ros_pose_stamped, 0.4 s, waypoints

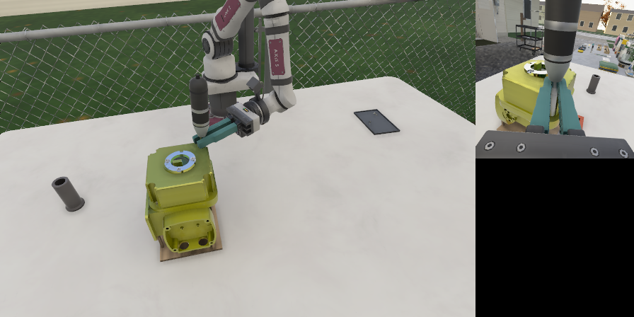R 382 -113 207, 38 -92 -9, -92 -38 3, 10. Camera 866 -125 561, -74 15 -65, 22 97 -4
pose: {position: {x: 0.3822, y: -0.1127, z: 0.2067}, orientation: {x: 0.620, y: -0.401, z: 0.553, w: 0.386}}
gripper: {position: 0.0096}

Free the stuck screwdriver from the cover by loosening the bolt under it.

pose: {position: {x: 0.3821, y: -0.1117, z: 0.2085}, orientation: {x: 0.656, y: -0.333, z: 0.593, w: 0.327}}
gripper: {position: 0.0000}
